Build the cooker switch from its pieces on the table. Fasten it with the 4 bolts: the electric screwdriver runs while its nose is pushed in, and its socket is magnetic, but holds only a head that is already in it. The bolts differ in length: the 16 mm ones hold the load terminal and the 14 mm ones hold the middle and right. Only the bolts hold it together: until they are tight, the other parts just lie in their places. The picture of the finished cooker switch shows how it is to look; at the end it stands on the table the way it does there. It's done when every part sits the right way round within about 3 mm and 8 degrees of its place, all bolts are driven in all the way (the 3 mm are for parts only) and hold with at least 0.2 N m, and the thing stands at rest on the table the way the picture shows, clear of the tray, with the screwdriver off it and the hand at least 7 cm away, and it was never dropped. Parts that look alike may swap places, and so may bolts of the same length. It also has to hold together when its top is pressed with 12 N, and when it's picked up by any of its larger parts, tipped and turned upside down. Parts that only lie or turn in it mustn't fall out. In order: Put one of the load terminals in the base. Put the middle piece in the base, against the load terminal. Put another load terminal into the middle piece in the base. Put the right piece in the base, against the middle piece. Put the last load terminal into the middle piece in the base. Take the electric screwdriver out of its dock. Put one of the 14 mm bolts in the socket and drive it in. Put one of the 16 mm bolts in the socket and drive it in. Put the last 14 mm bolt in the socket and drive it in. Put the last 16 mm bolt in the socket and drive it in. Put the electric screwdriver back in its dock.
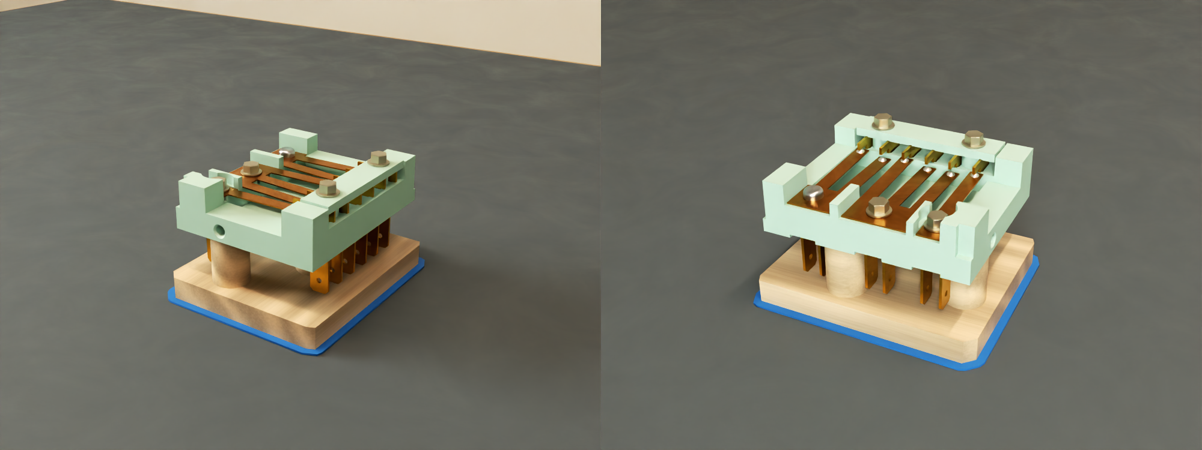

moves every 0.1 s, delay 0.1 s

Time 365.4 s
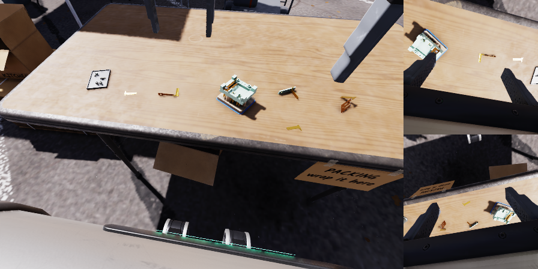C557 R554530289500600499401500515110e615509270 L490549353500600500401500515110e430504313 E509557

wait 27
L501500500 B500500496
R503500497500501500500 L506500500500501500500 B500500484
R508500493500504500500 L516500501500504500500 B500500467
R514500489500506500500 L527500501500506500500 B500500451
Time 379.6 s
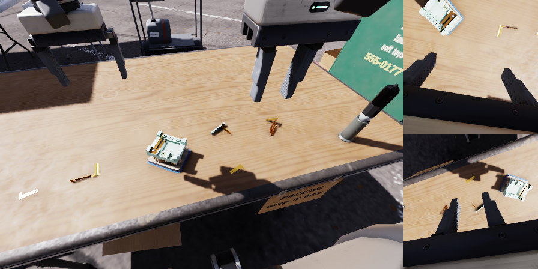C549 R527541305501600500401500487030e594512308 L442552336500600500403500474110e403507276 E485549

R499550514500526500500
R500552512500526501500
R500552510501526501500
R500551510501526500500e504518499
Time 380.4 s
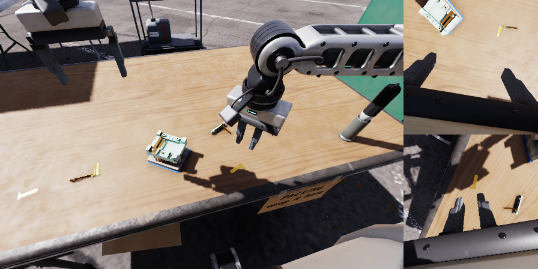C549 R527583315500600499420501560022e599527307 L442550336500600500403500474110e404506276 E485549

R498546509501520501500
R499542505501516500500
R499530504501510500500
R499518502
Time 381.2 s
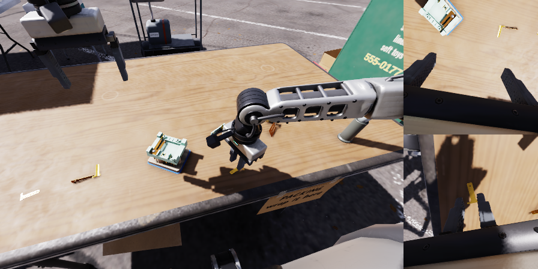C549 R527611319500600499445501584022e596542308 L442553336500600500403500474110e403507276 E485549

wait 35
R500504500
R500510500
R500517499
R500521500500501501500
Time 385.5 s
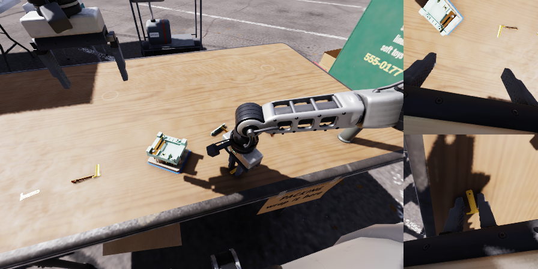C549 R527621319499600499446500584022e595546307 L442553336500600500403500474110e403507276 E485549

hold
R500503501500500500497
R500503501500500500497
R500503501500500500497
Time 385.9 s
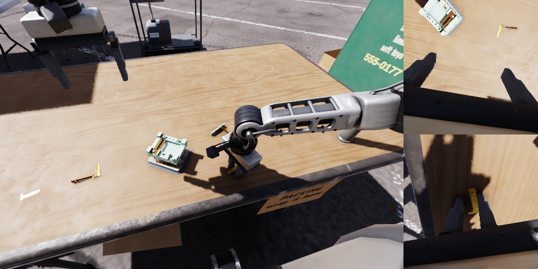C549 R527622320500600499446500584022e595547308 L442553336500600500403500474110e403507276 E485549

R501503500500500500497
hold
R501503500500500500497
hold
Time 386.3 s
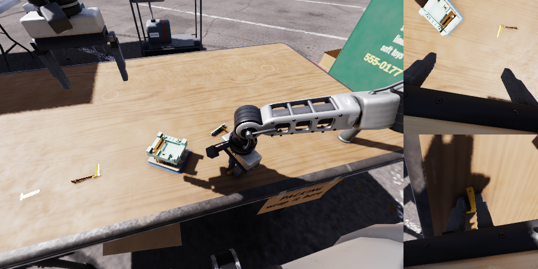C549 R527622320500600500446500584017e595547308 L442553336500600500403500474110e403507276 E485549

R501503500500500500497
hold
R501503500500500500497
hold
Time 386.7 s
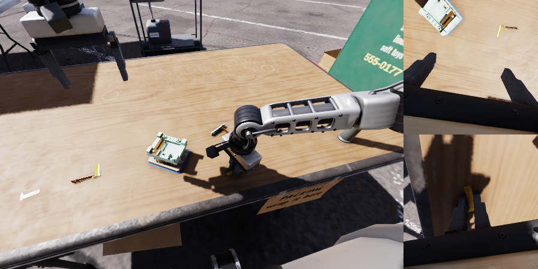C549 R527622320500600500446500584012e595547308 L442553336500600500403500474110e403507276 E485549

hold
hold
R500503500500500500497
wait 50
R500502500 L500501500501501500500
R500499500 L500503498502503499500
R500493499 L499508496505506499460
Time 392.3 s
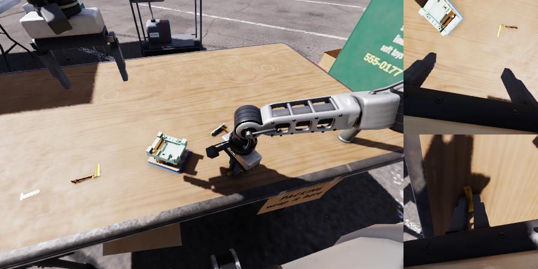C549 R527622320500600500446500584010e595547307 L442553336500600501403500475110e403507276 E485549

R499481500500501501500 L497515492510512498460
R496473501499504501500 L496520489515517498460
R488471502497510502500 L494524485519521499463
R480472503496516503500 L494527483521523500500
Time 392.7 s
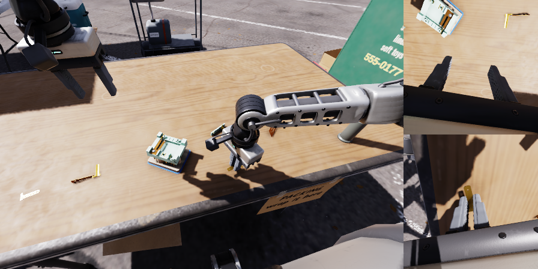C549 R526614320498600498450501586010e596544307 L441560332504598518400505495047e394511269 E485549

R471475503494524505500 L494527481522524501500
R465477503491529505500 L495526481523523503500
R463480502489531505500e478498513 L497525483523522505500
R464483502489532504500 L498525484523521507500
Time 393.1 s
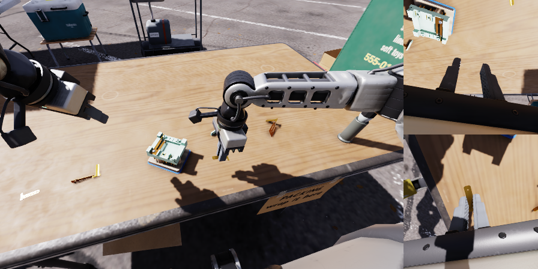C549 R513603321490599490484508598010e590543312 L439571324512587547405497531034e380520252 E485549

R464484503488532503500 L497522486521518507500
R462485504487531503500 L497518488517514506500
R462486504487531502500 L497512492512509505500
R462487503486531500500 L498507495507505503500
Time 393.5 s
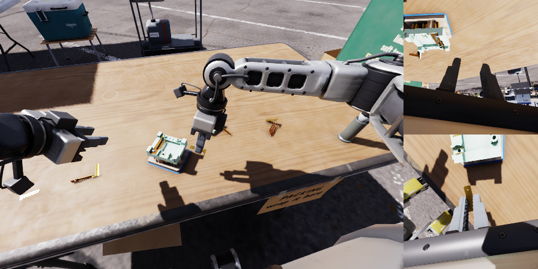C549 R497596322478595479529527592010e580543316 L438580319519573566416477549034e374529236 E485549

R462488503484531500500 L499503497503502501500
R462490502483530499500
R462492502483529498500 L500500501500500500500
R461493502482529497500 L500500501
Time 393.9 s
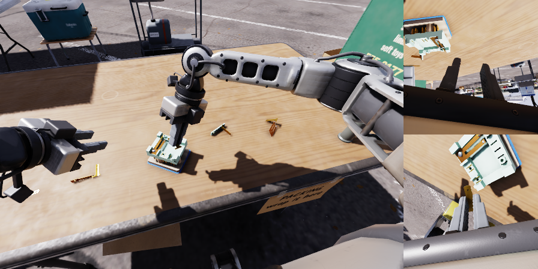C549 R480591323468589469565545561010e568544319 L437581317519570569418473550034e373530233 E485549

R461495503481529497500
R462496503481528496500
R463496504480526495500
R463496505479526494500
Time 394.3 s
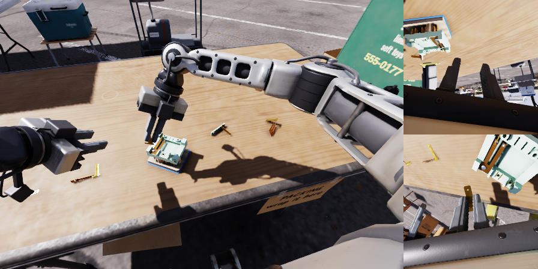C549 R464589324458581460585551515010e555546320 L437581318519570569418473551034e373530233 E485549

R463499504478525494500
R464501503479524493500
R467502502480521493500
R472502502483517494500
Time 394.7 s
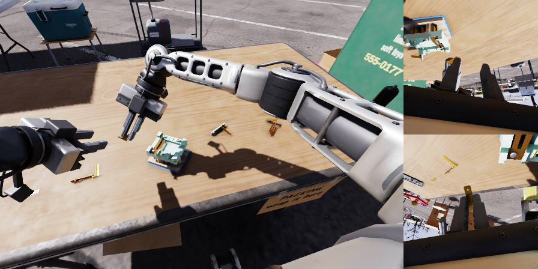C549 R448588326450572452586539468010e541548319 L437581318519570569418473551034e373530233 E485549

R481503501488512496500
R490502501493507498500
R496500501
hold
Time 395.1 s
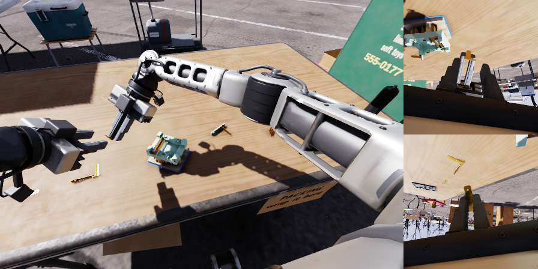C549 R441589326446566449582527449010e531549316 L437581318519570569418473551034e373530233 E485549

R500500500
hold
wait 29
L500502501499499501500
L501505503498499502500
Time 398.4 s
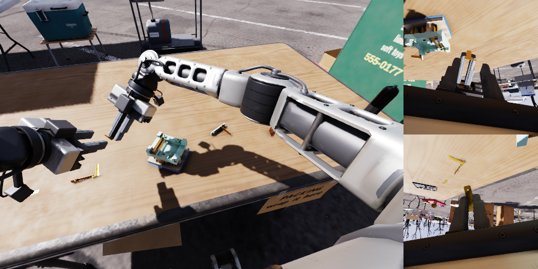C549 R441589326446567449582528449010e531549316 L437581318519570569418473551034e373530233 E485549

L500508506497499503500
L500511508497498504500e504498518
L501511508497498503500
L501509508
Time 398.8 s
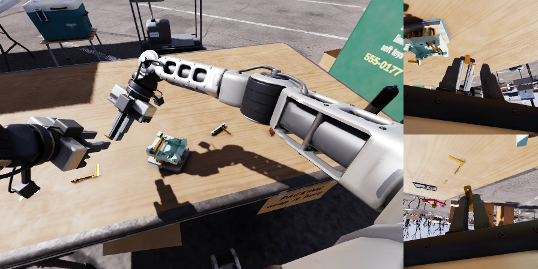C549 R441589326446567449582528449010e531549316 L437584320515573566418471550034e374530238 E485549

L501507506
L500505504
hold
L500501500
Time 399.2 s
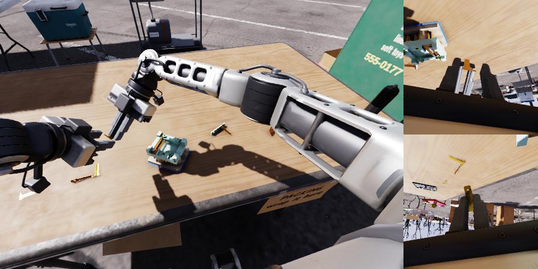C549 R441589326446567449582528449010e531549316 L438587323514574565418471550034e376530242 E485549

L500500499500500500494
L500500500
L500500500500500500494
hold
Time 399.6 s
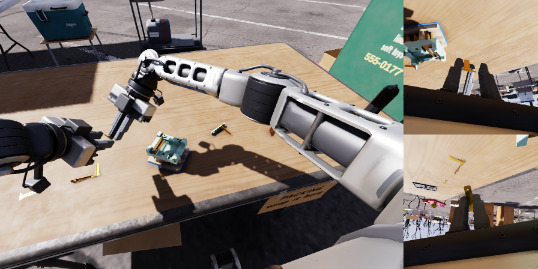C549 R441589326446567449582528449010e531549316 L438587323514574565418471550028e376531242 E485549

L500500500500500500494
hold
L499500501500500500494
hold
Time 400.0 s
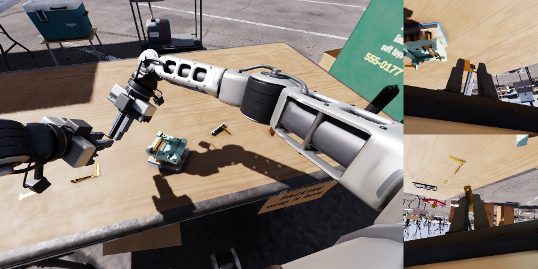C549 R441589326446567449582528449010e531549316 L438587323514574565418471550023e376531242 E485549

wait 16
L500500500
hold
hold
hold
hold
hold
hold
hold
hold
hold
hold
hold
hold
R500500500500500500514
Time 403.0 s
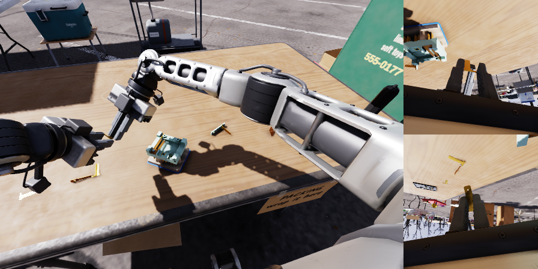C549 R441589326446567449582528449010e531549316 L438587323514575565418471550022e376531242 E485549

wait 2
L500500500
hold
R501499500
R501498500
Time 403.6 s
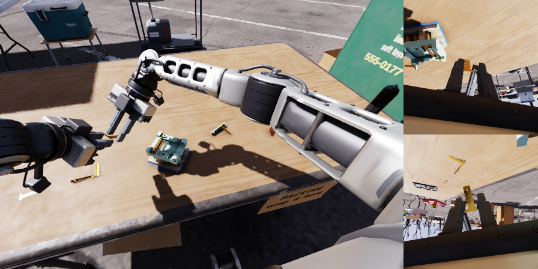C549 R441589326446567449582528449024e531549316 L438587323514574565418471550022e376531242 E485549

R504495503
R507491507500500500510
R515489510502499501500 L501500500499499500500
R524489512504499503500 L502500501498498499500
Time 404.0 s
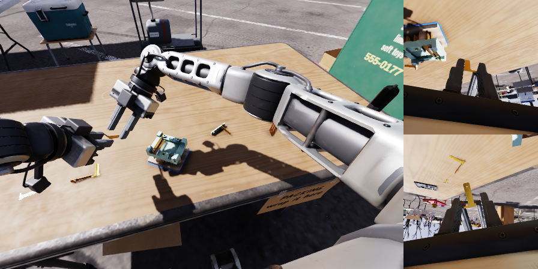C549 R443586328446567449582528449034e533548317 L438587323514575565418471550022e376531242 E485549

R533493514508498505500 L505499503496494495500
R539499515513496507500 L510500505493490492500
R544505514516494509500 L515501507490485489500
R548508514518494510500 L518501508487480487500
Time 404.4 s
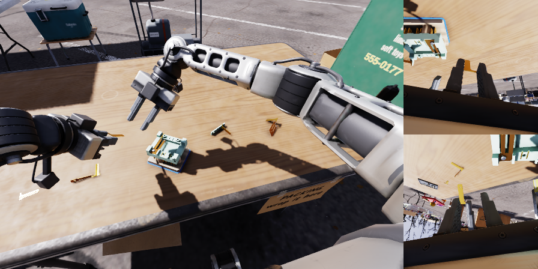C549 R458584334442569457581542459034e548547320 L441587324513578561411483542022e377530246 E485549

R551509513519494509500 L519500508485477486500
R552510510520494508500 L518500508485476486500
R551511510520493508500 L518501509485475487500
R551511511520493507500 L519501510485474488500
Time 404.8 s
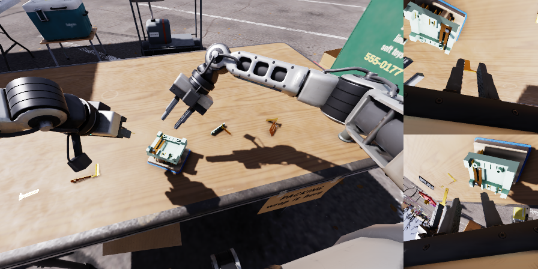C549 R480588339436571472576562481034e573550317 L448588328512588547401508510022e383531258 E485549

R552511512520493506500 L520500510485473489500
R552510512521493505500 L520500509485473490500
R551511511521494504500 L520500509485473492500
R551511511521494503500 L521499510485472493500
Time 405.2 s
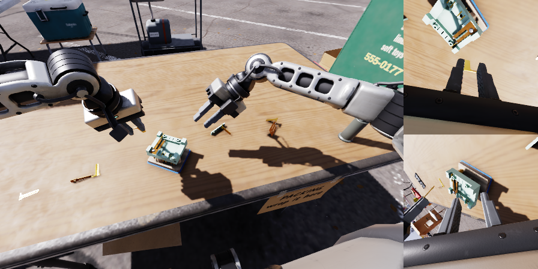C549 R502593344431572488571570510034e593551307 L457588332511595530408521467022e392532270 E485549

R551510511521493503500 L521499510486472494500
R551508510522493502500e531488471 L519499510486472496500
R551507510522494501500 L518500509486471497500
R551505511522494501500 L519501509486471498500
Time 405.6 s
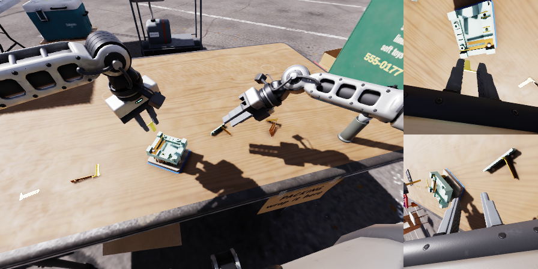C549 R525598349429570505566564538034e608549294 L466588336509599512432515428022e405533281 E485549

R550507512522493500500 L517504508488475500500
R551509513522494498500 L514507507491480501500
R551510514522494497500 L509511505494486500500
R552510515522494497500 L505514503497492500500
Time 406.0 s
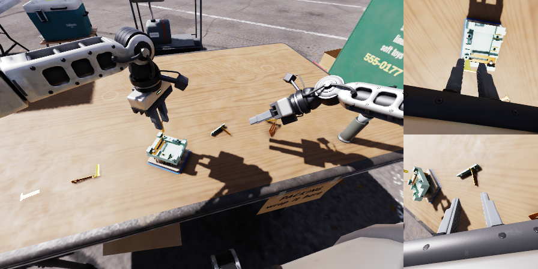C549 R547601354429567521562547562034e617544283 L473591339508600499462502408022e417533288 E485549

R553509514522494497500 L502513501499497500500
R553509511522495496500 L501510500
R550509511521495495500 L500505500500500500500
R546510512519496494500
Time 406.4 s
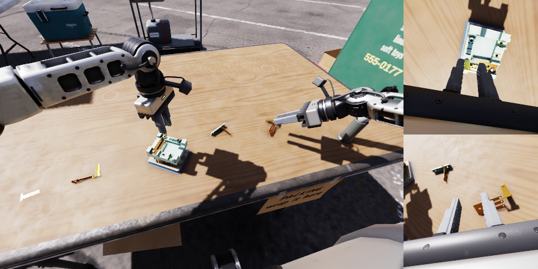C549 R569605360430561536559521578034e621541277 L474595340508600497466500406022e420536288 E485549

R534510511516497495500
R520511510512498496500
R507509508507498497500
R499507505
